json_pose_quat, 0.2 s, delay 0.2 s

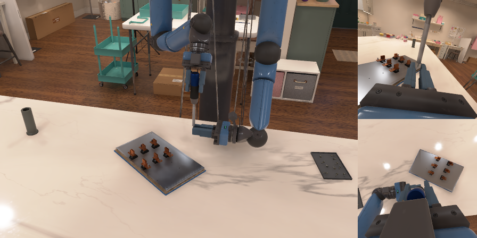R 389 -18 265, 51 1 -86, 0 -100 -1, 36. L 380 -9 93, 0 -100 0, -100 0 1, 14. Camera 1369 166 747, -83 -20 -52, -24 97 0
{"right": {"position": [0.389, -0.018, 0.265], "rotation": [0.006, -0.965, 0.001, -0.263], "gripper": 0.036}, "left": {"position": [0.380, -0.009, 0.093], "rotation": [0.500, 0.504, -0.499, 0.498], "gripper": 0.014}}

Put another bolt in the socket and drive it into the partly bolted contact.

{"right": {"position": [0.391, -0.033, 0.279], "gripper": 0.000}, "left": {"rotation": [0.500, 0.503, -0.498, 0.499]}}
